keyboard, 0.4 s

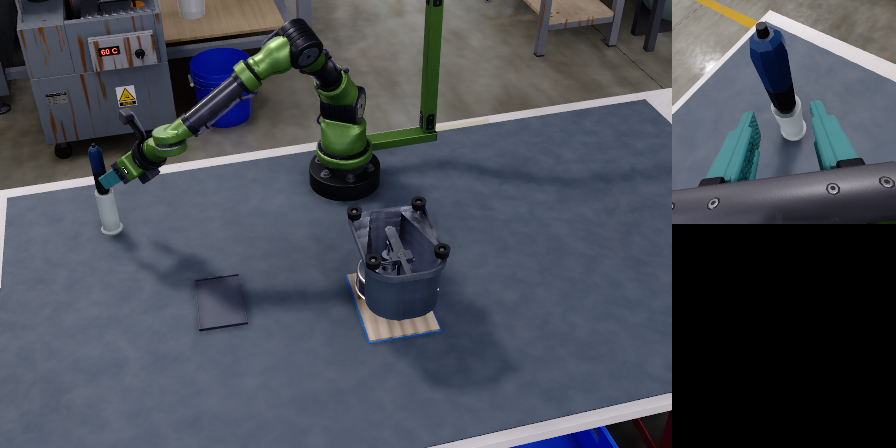R -482 1043 1495, -67 63 39, 51 0 86, 49. Camera 1209, -1 62 78, 100 2 0

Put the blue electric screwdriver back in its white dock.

> d4 r4 s3
